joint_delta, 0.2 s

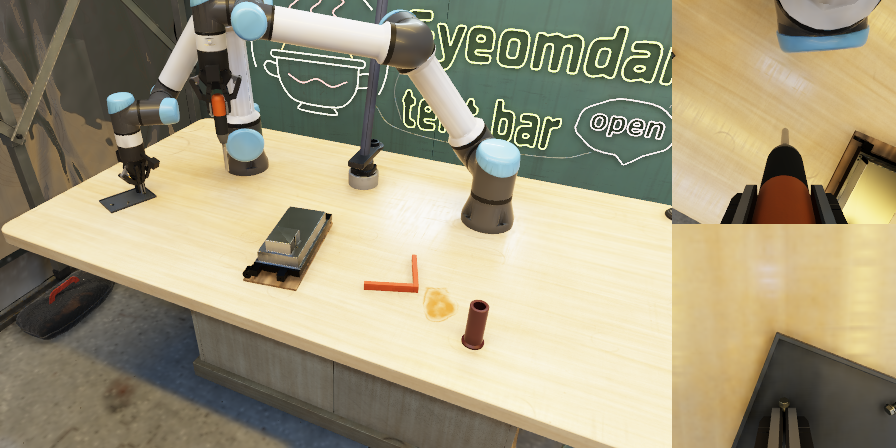R joints -54 2 142 145 90 36, 371 -620 28, 0 0 -100, 100 -1 0, 2. L joints 57 37 41 79 90 -91, 350 -280 339, 0 -1 -100, -53 85 -1, 35. Camera 1407 564 811, -76 -36 -54, -43 90 0

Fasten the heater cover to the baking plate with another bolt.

R502495500495501501499 L500500498497500492490
